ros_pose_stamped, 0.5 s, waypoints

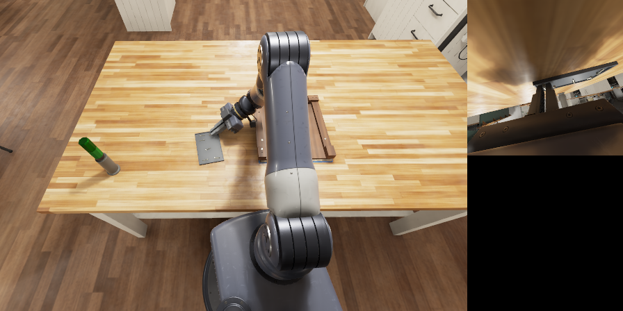R 544 101 779, -8 79 -61, -100 -9 0, 6. Base. Camera 8 138 1480, 50 -11 -86, -22 -98 0
pose: {position: {x: 0.5442, y: 0.1006, z: 0.7787}, orientation: {x: -0.664, y: 0.604, z: 0.326, w: 0.296}}
gripper: {position: 0.0062}
base: {forward: 0.0000, left: 0.0000, turn_left: 0.000}

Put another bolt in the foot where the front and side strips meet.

pose: {position: {x: 0.5504, y: 0.0934, z: 0.8017}, orientation: {x: -0.674, y: 0.609, z: 0.323, w: 0.267}}
gripper: {position: 0.0020}
base: {forward: 0.0000, left: 0.0001, turn_left: 0.000}
